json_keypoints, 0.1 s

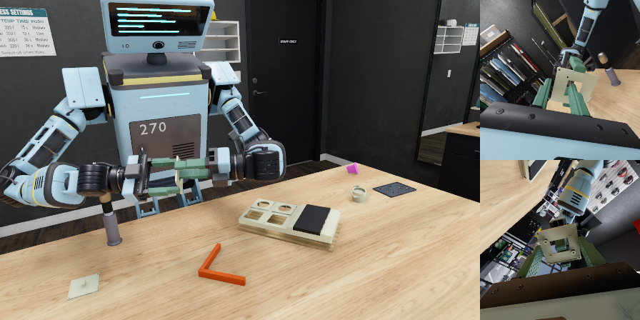R 482 -76 1042, 42 91 0, -69 32 64, 70. L 504 -65 1062, -42 -91 0, -58 27 -77, 34. Base. Camera 1159 -225 1294, -85 42 -31, 46 89 -5
{"right": {"points": [430.7, -184.4, 1041.5, 512.6, -90.1, 1012.9, 450.4, -61.2, 1070.4]}, "left": {"points": [555.2, 43.5, 1061.5, 488.7, -57.9, 1041.2, 519.8, -72.4, 1082.4]}, "base": [0.0, 0.0, 0.000]}

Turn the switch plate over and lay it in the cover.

{"right": {"points": [430.7, -184.4, 1041.5, 507.8, -87.9, 1017.3, 455.2, -63.4, 1066.0]}, "left": {"points": [555.3, 43.9, 1060.9, 495.8, -60.8, 1049.8, 513.0, -68.8, 1072.5]}, "base": [-0.2, 0.0, 0.000]}
